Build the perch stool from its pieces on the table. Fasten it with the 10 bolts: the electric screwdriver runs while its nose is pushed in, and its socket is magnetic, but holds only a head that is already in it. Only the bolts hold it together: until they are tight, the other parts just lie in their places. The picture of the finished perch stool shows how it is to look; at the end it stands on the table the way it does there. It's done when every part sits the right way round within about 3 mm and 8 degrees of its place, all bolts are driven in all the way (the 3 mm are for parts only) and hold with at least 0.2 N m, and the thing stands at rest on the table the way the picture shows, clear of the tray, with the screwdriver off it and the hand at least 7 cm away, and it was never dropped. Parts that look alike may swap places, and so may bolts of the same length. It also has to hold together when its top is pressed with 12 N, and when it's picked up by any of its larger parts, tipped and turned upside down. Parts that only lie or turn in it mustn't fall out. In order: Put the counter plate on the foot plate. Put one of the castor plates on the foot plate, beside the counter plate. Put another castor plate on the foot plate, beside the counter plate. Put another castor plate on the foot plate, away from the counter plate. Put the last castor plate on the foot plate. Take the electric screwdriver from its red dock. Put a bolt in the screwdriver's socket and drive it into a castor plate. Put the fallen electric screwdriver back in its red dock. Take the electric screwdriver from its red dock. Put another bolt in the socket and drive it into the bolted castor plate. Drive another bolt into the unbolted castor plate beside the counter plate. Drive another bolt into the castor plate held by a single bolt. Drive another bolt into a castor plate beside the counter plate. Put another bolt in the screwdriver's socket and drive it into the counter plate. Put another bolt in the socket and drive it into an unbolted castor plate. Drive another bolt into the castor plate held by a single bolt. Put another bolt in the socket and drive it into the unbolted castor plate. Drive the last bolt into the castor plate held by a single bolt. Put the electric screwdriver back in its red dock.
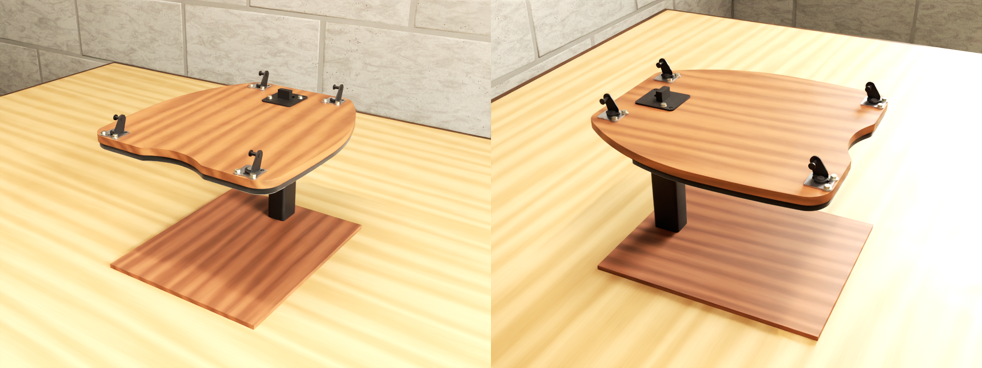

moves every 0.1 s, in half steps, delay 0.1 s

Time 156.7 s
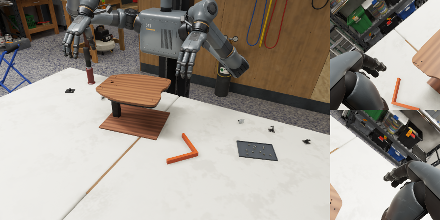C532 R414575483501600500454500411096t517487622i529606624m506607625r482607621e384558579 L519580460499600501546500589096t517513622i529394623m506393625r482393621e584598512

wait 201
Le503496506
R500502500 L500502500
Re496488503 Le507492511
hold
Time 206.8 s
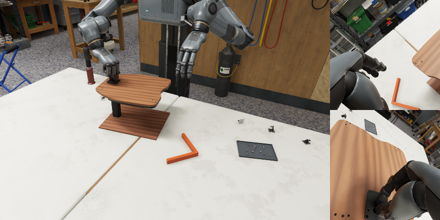C532 R441606486502600501575499434000t517537624i524555624m506544566r487542558e397568586 L519580460499600501546500589096t517513622i529394623m506393625r482393621e592571536

R498500500500496500500
R498502500500492500500
R500502498500492500500
R500504498
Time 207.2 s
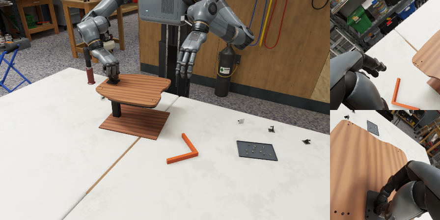C532 R441606486502600501578499438000t516537623i524555624m506544566r487542558e397567585 L518580460499600501546500589096t517513622i529394623m506393625r482393621e592571536

R502504498
hold
R500502498
R500502498
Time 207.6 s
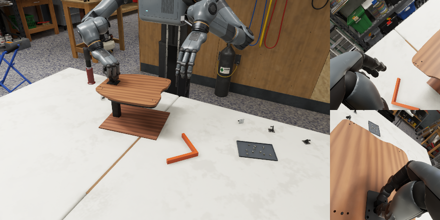C532 R441607486502600501578499438000t516537623i524555624m506544566r487542558e398568584 L519580460499600501546500589096t517513622i529394623m506393625r482393621e592571535

R502502500
R500502500
R500504500
R500498500t502506498
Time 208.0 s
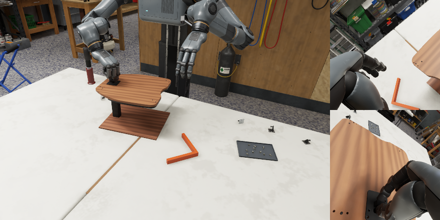C532 R441607486502600501578499438000t516537623i524555624m506544566r487542558e398568584 L519580460499600501546500589096t517513622i529394623m506393625r482393621e592571535

R500498502
hold
R500500500
hold
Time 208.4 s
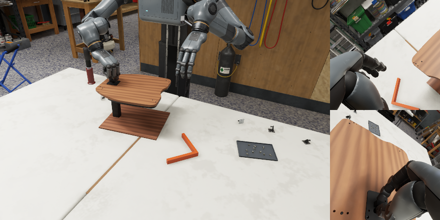C532 R441607486502600501578499438000t516537623i524555624m506544566r487542558e398568584 L518580460499600501546500589096t517513622i529394623m506393625r482393621e592571536

hold
Ri499494498
hold
hold
hold
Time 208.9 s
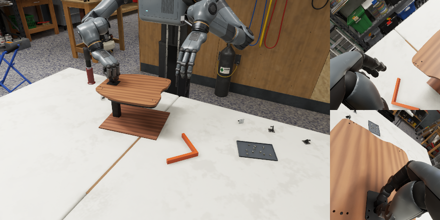C532 R441607486502600501578499438000t517537623i524555625m506544566r487542558e398568584 L518580460499600501546500589096t517513622i529394623m506393625r482393621e592571535

hold
R500500502500502500500
R502502502500504500500
R500502502
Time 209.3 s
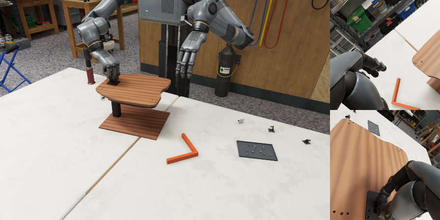C532 R441607486502600501577499437000t517537623i524555625m506544566r487542558e398568585 L519580460499600501546500589096t517513622i529394623m506393625r482393621e592571535

R498502502
R498502500
R498502498500504500500
R500502498500506500500
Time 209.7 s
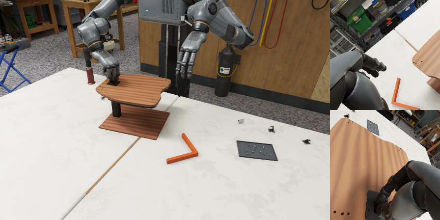C532 R441608486502600501577499436000t517537623i524555625m506544566r487542558e398568585 L519580460499600501546500589096t517513622i529394623m506393625r482393621e592571536

R500502498500506500500
R502502500500504500500
hold
R502502500500498500500
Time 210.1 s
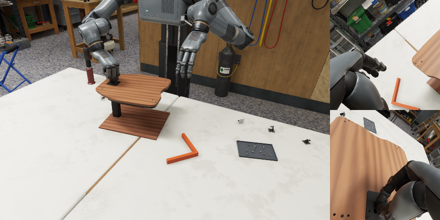C532 R441608486502600501574499433000t517538623i524554624m506544566r487542558e398569585 L518580460499600501546500589096t517513622i529394623m506393625r482393621e592571535

R500502500500496500500
R500502500500496500500
hold
hold
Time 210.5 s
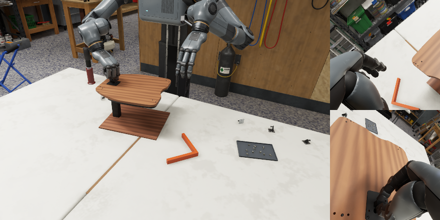C532 R441608486502600501576499435000t517538623i524554624m506544566r487542558e398568585 L519580460499600501546500589096t517513622i529394623m506393625r482393621e592571535

hold
Rt501505499
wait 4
Rt501503499i500497499
Rt500501500i500499500
Rt500499500i500501500
Rt500498500i500501500
Rt500498500i500502500
Rt500497500i500503500
Rt500492500i501507500m500500502r500499502
Rt500487500i501510500m500500505r500499505
Rt500485501i501509501m500500506r500499505
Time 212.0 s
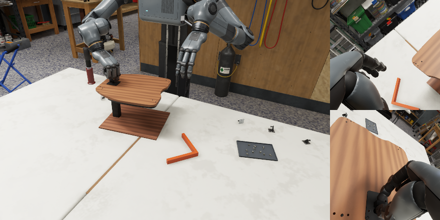C532 R441608486502600501576499435001t517534623i525559624m506544567r487542559e398568585 L519580460499600501546500589096t517513622i529394623m506393625r482393621e592571536

Ri501507501m500500506r500499505
Rt500494501m500500504r500499504
Rt500498500m500500503
R498500502t500499500r500500502
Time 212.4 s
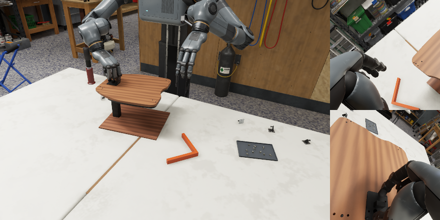C532 R441608486502600501576499435015t517524623i525567625m506544573r487540565e398568585 L519580460499600501546500589096t517513622i529394623m506393625r482393621e592571536

R498492500t500500501
R498480498
R495468495t500503500i500496499
R491468493t500502500i500499500
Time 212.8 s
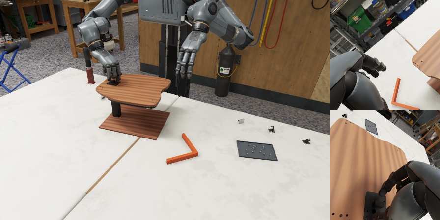C532 R441605485502600501576499435016t517523624i525568625m506544575r487540566e397567584 L518580460499600501546500589096t517513622i529394623m506393625r482393621e592571535

R491472489
R491480491i500502500
R495490495i500501500
hold
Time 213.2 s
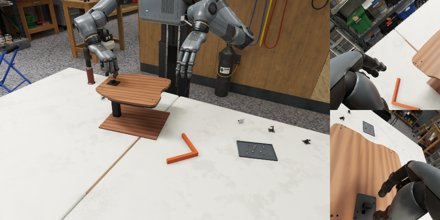C532 R439600484502600501576499435014t517525624i525567625m506544575r487540566e397565582 L518580460499600501546500589096t517513622i529394623m506393625r482393621e592571535

hold
R500500500
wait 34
R498498502
R489490507500504500500
R476482515500508500500
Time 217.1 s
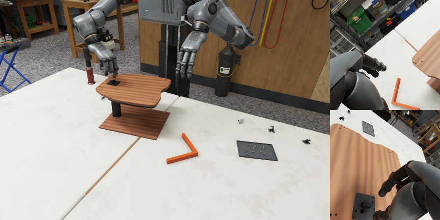C532 R438599484502600501576499435014t517525624i525567625m506544575r487540566e396565583 L519580460499600501546500589096t517513622i529394623m506393625r482393621e592571536

R458480527500516500500
R445484537500522500500
R438486543500524500500
R436488542502522500500
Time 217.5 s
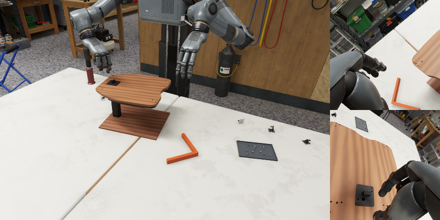C532 R428595490502600500566499425014t517525624i525567625m506544575r487540566e390565594 L519580460499600501546500589096t517513622i529394623m506393625r482393621e592571536

R441492535502522500500e484504550
R448496528502524500500
R459500521502524500500
R469504518500524502500
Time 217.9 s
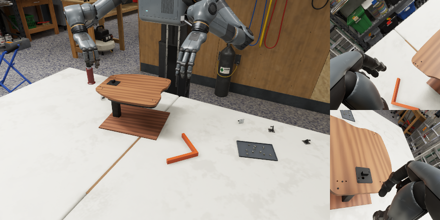C532 R416594497501600501552500414014t517525624i525567625m506544575r487540566e387565604 L518580460499600501546500589096t517513622i529394623m506393625r482393621e592571535

R481522524500524502500
R492540531500524500500
R497556540500522500500
R498568546502522502500
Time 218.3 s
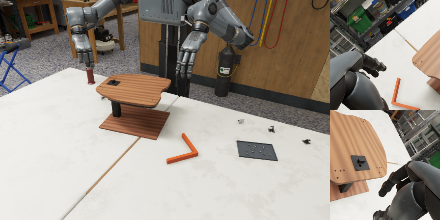C532 R412600503501600500535500406014t517525624i525567625m506544575r487540566e388569614 L519580460499600501546500589096t517513622i529394623m506393625r482393621e592571535

R498576550502524500500
R498578552500524500500
R500580552500524500500
R500578550500522502500
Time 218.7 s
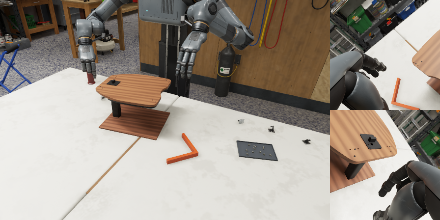C532 R412617514501600501517501402014t517525624i525567625m506544575r487540566e394576628 L518580460499600501546500589096t517513622i529394623m506393625r482393621e592571535

R500572548500522502500
R500566546500524500500
R501558540500524500500
R500548532502522502500
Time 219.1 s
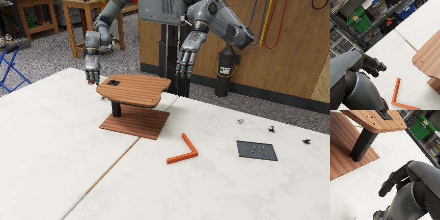C532 R411632525501600501499501400014t517525624i525567625m506544575r487540566e403581640 L518580460499600501546500589096t517513622i529394623m506393625r482393621e592571535

R499538522502518502500
R498530516500512500500
R499516510500506500500
hold
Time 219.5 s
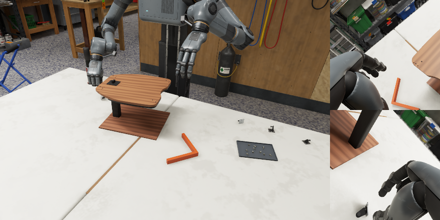C532 R411640529500600501488501401014t517525624i525567625m506544575r487540566e409584643 L519580460499600501546500589096t517513622i529394623m506393625r482393621e592571535

hold
hold
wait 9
R502504498t500506500i500496500
R513510494i500495500
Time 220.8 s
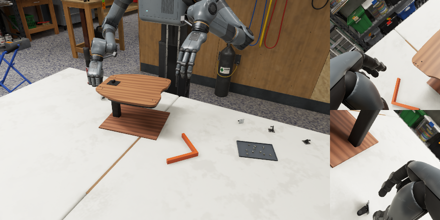C532 R411640529500600501487501401013t517526624i525567625m506544575r487540566e409584643 L519580460499600501546500589096t517513622i529394623m506393625r482393621e592571535

R519518490t500506500i500495500
R521524491t500506500i500495500
R519526492500498500500t500506500i500495500
R511524495t500506500i500495500
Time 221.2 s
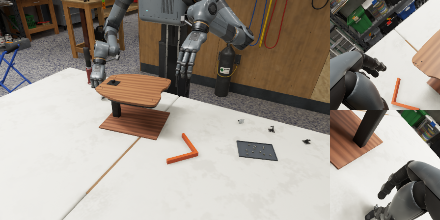C532 R416645527500600501488501401002t517534624i525560625m506544575r487540566e412586641 L519580460499600501546500589096t517513622i529394623m506393625r482393621e592571535

R504518499t500506500i500494500
R500512500t500506500i500494500
R500508502t500506500i500494500
R502506500t500503499i500497499
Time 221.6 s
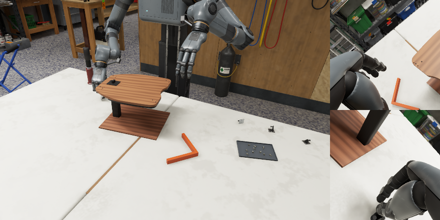C532 R416648527500600501488501401000t517540624i524554625m506544575r487540566e413587640 L518580460499600501546500589096t517513622i529394623m506393625r482393621e592571535

R502504500t500507498i499493498m500500498r500500498
R500502500t500506498m500500497r500500497
Rt501507498i500493498
R500502500t501506498m500500497r500500497
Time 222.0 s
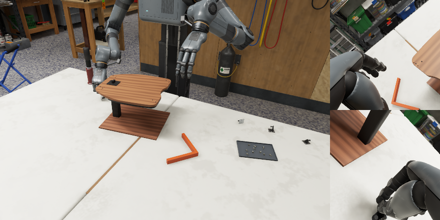C532 R416649527500600501488501401000t516542624i524552625m506544572r487540564e413587640 L519580460499600501546500589096t517513622i529394623m506393625r482393621e592571535

R500502500t501505498i499495498m500500497
R500502500r500501498
hold
Rt502506498i500494498m500500499r500501499
Rm500500498r500500499
Rr500500499
R498500500r500500499
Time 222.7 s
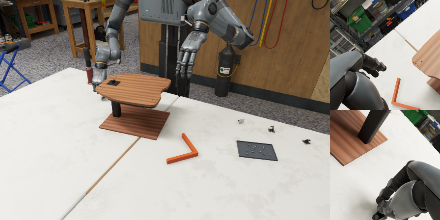C532 R416649527500600501488501401000t516542623i524552625m506544568r487541561e413587640 L519580460499600501546500589096t517513622i529394623m506393625r482393621e592571535

R494500497r500500499
R490500497
R490498497
R492498497
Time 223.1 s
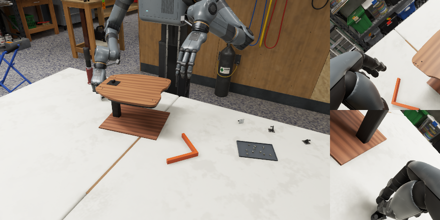C532 R414649526500600501488501401000t516542623i524552625m506544567r487541560e412587639 L519580460499600501546500589096t517513622i529394623m506393625r482393621e592571535

R492500497
R490500497
R490500497
R492500497
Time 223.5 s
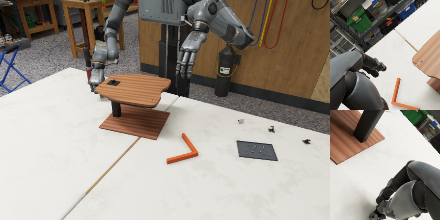C532 R413649526500600501488501401000t516542623i524552625m506544567r487541560e411587639 L519580460499600501546500589096t517513622i529394623m506393625r482393621e592571535

R492500497
R491502495
R491502495
R492502497
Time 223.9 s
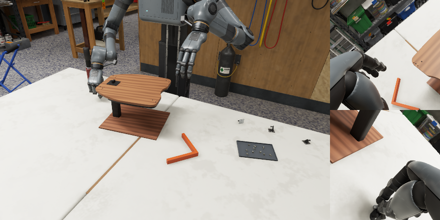C532 R411650525500600501488501401000t516542623i524552625m506544567r487541560e411587638 L519580460499600501546500589096t517513622i529394623m506393625r482393621e592571535

R492504499
R494506497
R494506497
R494506497
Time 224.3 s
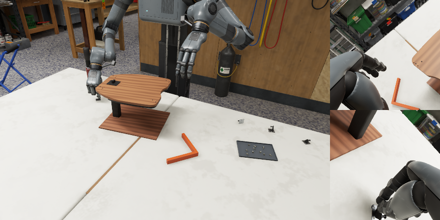C532 R409651524500600501488501401000t516542623i524552625m506544567r487541560e410587637 L519580460499600501546500589096t517513622i529394623m506393625r482393621e592571535

R492506497
R494498497
R498488500
R500482502
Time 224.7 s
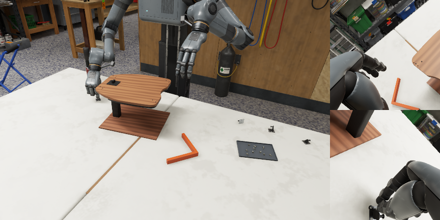C532 R408650524500600501488501401000t516542623i524552625m506544567r487541560e409586636 L518580460499600501546500589096t517513622i529394623m506393625r482393621e592571535

R502482502
R498482502t501503499i500497498m500500501r500500501
R493480505t501494500i501506500m500500504r500499503
R489474507t501486500i502514500m500500506r500499506
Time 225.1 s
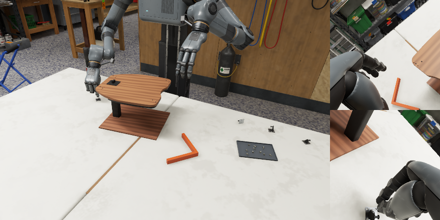C532 R408646524500600501488501401000t516541623i524552625m506544568r487541561e408585638 L519580460499600501546500589096t517513622i529394623m506393625r482393621e592571535

R489470509t501484500i502515500m500500506
R491472509t500488500m500500504r500500504
R491478507
R493486505
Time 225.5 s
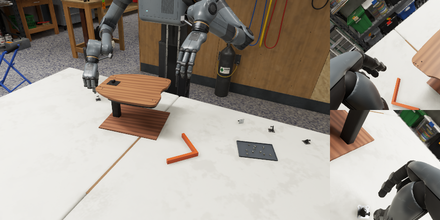C532 R405640526500600501488501401013t517526623i525567625m506544574r487540566e406583640 L519580460499600501546500589096t517513622i529394623m506393625r482393621e592571535

hold
hold
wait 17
R500498500500498500500
R500496500500494500500
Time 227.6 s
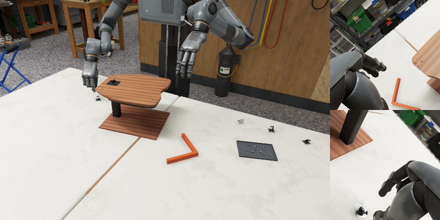C532 R405639526500600501488501401013t517526623i525567625m506544575r487540567e405582640 L519580460499600501546500589096t517513622i529394623m506393625r482393621e592571535

R500492500500488500500
R500492500500476500500
R500494498500468500500
R502496498500466500500
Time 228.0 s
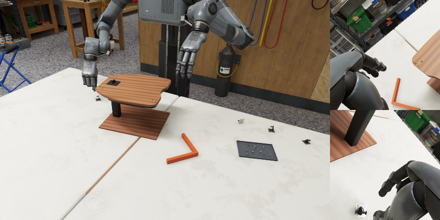C532 R405638526500600501502501400013t517526623i525567625m506544575r487540567e399577639 L519580460499600501546500589096t517513622i529394623m506393625r482393621e592571535

R502498498500464500500
R502498498500464498500
R500498498500466498500
R500500498500464500500
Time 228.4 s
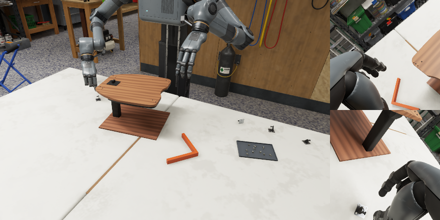C532 R406638526500600501529501404013t517526623i525567625m506544575r487540567e391569635 L519580460499600501546500589096t517513622i529394623m506393625r482393621e592571535

R502502498500464500500
R502504498500466498500
R502504498500466498500
R502502498500464500500
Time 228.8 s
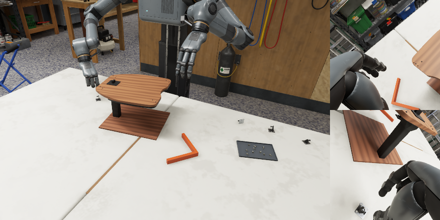C532 R406638526500600501554501416013t517526623i525567625m506544575r487540567e386565630 L518580460499600501546500589096t517513622i529394623m506393625r482393621e592571535

R502502498500464500500
R502504498502466500500
R504504499502464500500
R504502497500464500500
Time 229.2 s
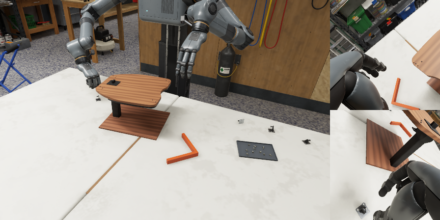C532 R407639526499600501575501434013t517526623i525567625m506544575r487540567e384564623 L518580460499600501546500589096t517513622i529394623m506393625r482393621e592571535

R504502497500466500500
R502502498500466500500
R502502498500464500500
R502504498500464500500
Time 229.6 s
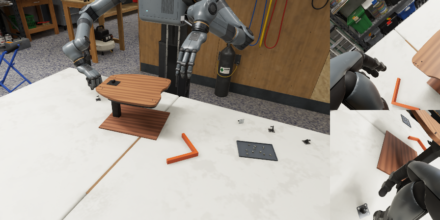C532 R408640525499600501590501456013t517526623i525567625m506544575r487540567e385564616 L519580460499600501546500589096t517513622i529394623m506393625r482393621e592571535

R502504498500464500500
R502502498502466500500
R500502498502466500500
R502502498500464500500
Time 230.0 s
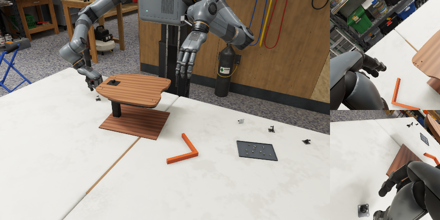C532 R408640525499600501598501482013t517526623i525567625m506544575r487540567e386565608 L518580460499600501546500589096t517513622i529394623m506393625r482393621e592571535

R502500498500466500500
R500500498500474500500
R502502500500482500500
hold
